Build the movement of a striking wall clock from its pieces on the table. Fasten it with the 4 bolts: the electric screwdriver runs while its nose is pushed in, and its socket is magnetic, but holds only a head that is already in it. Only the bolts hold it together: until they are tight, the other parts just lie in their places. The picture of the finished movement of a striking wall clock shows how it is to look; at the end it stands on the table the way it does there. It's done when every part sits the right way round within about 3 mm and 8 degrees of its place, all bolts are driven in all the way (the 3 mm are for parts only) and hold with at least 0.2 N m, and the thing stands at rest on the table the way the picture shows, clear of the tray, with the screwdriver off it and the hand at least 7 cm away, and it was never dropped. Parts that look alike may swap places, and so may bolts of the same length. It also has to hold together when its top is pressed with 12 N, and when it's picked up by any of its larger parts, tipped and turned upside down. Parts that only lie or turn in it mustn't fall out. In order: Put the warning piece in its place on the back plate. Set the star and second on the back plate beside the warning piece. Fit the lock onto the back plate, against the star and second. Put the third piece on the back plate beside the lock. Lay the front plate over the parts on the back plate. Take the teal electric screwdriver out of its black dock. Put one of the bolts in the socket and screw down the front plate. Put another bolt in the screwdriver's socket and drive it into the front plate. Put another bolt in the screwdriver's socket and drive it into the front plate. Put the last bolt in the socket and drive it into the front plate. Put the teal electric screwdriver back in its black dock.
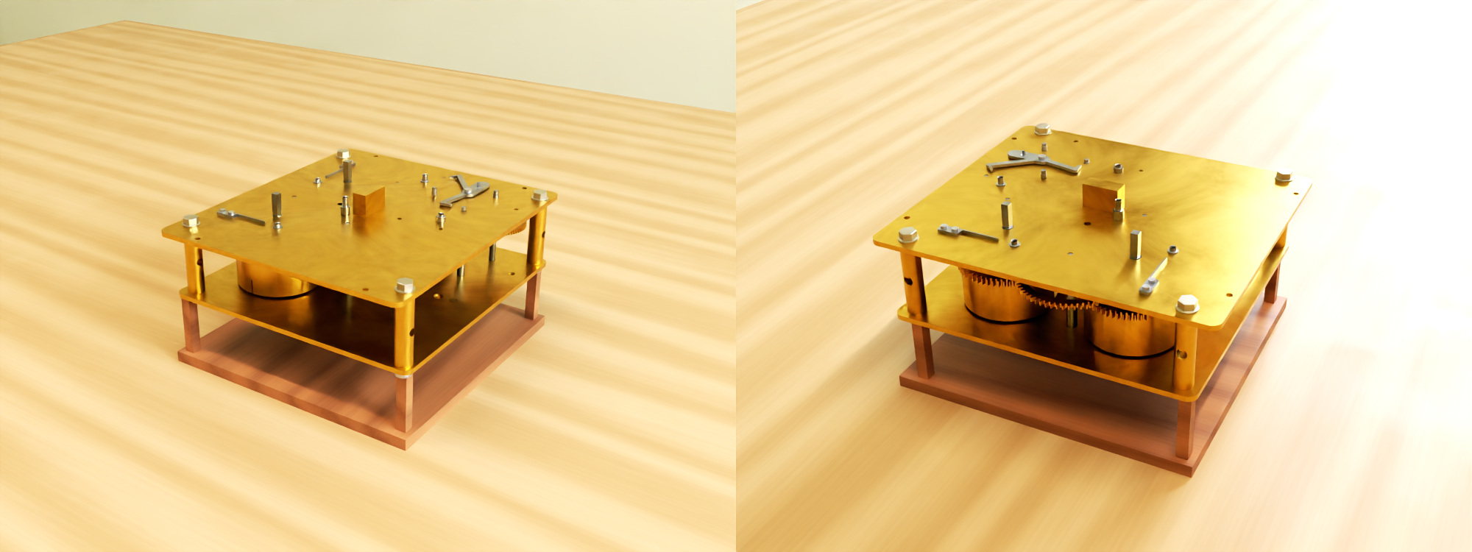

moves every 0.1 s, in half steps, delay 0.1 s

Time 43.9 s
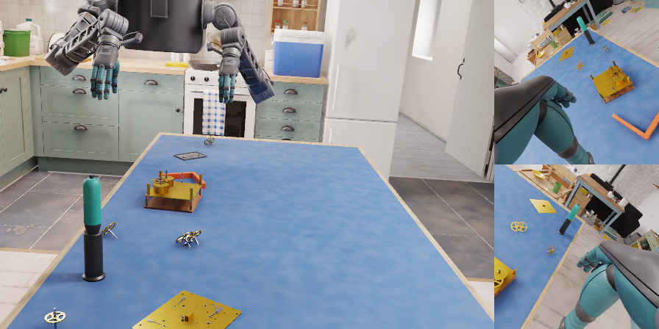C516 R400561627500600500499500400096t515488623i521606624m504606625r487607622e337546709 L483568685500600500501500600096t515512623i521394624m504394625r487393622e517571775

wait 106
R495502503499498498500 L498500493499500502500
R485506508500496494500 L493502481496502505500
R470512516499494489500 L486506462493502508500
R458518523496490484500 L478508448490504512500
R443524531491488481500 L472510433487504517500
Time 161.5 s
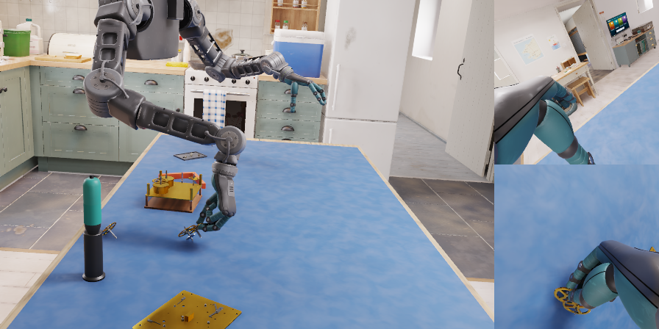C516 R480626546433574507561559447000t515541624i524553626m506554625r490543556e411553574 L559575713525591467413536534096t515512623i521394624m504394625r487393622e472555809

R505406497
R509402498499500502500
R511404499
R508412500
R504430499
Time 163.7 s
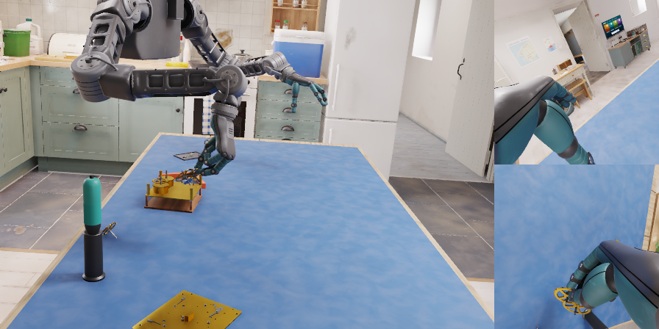C516 R475590546433574510557559443000t515541624i523553625m506554625r490543556e404543571 L560575709524591466415536538096t515512623i521394624m504394625r487393622e477555810

B490529439
B487532432
B485534426
B482535422
B479535419
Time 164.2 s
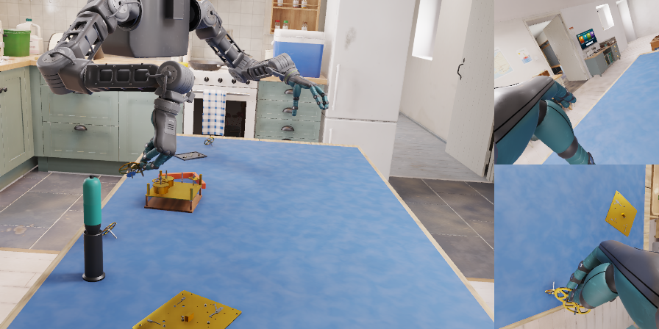C516 R433591554438574526541559431000t515541624i523553625m506554625r490543556e367543600 L557575690514591461428536559096t515512623i521394624m504394625r487393622e505555808

B477535419
B475533420
B474530423
B475526427
B476523433
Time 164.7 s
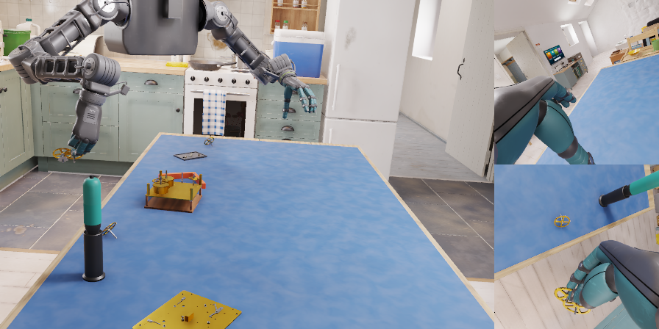C516 R388591574447574542522559422000t515541624i523553625m506554625r490543556e340542631 L544575673504591459446536576096t515512623i521394624m504394625r487393622e522555801

B478519441
B480514450
B484510460
B489508471
B493504483
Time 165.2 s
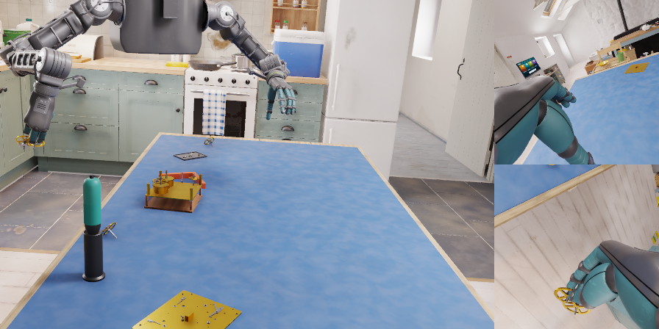C516 R353591599457574552504559419000t515541624i523552625m506554625r490543556e317542666 L526576662495591459463536586096t515512623i521394624m504394625r487393622e533555791

hold
hold
hold
hold
hold
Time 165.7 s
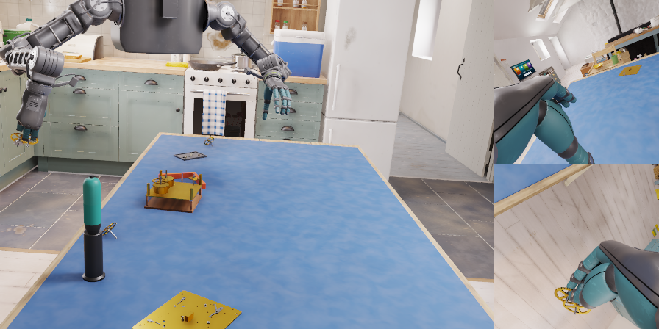C516 R351591601458574553503559419000t515541624i523552625m506554625r490543556e316543668 L524575661494591459465536586096t515512623i521394624m504394625r487393622e533555791

hold
hold
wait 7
Rt501511496
R502502501500498500500 L498502499t500499500i500501500m500501500r500501500
R504506501499494502500 L497504497501502502500
